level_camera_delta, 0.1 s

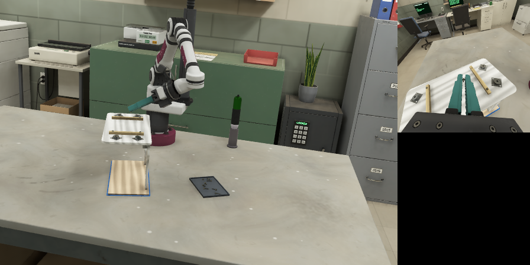R -191 420 1452, -84 51 15, 30 24 92, 6. Camera 669, 3 32 95, 100 -9 0

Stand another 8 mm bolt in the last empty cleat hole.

R471500517515505512494
